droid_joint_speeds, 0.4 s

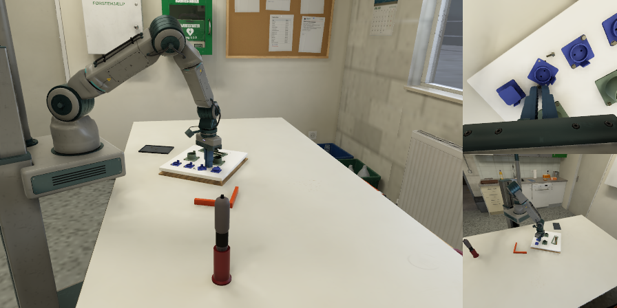R joints 44 53 37 111 -55 36 -152, 514 -128 48, 0 0 -100, -3 100 0, 6. Torso joints 546. Base. Camera -253 -1186 569, 60 72 -34, 77 -64 2

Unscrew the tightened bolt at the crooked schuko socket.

[-0.02, -0.02, -0.04, -0.01, 0.07, -0.03, 0.16, 0.91, 0.000, 0.000, 0.000, 0.000]
